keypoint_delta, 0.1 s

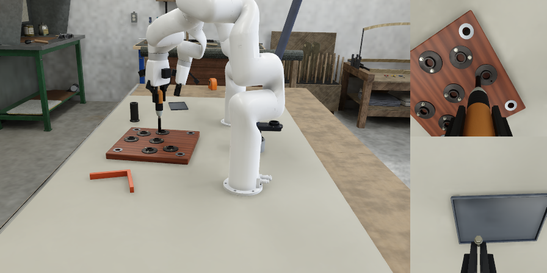R -146 488 2069, -24 97 -7, 17 -3 -99, 3. L -181 374 1498, 0 100 1, 62 -1 78, 31. Camera 565, 1 34 94, 100 -2 0

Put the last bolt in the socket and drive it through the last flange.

R479486458531505488526503496 L502508498493500491507500509
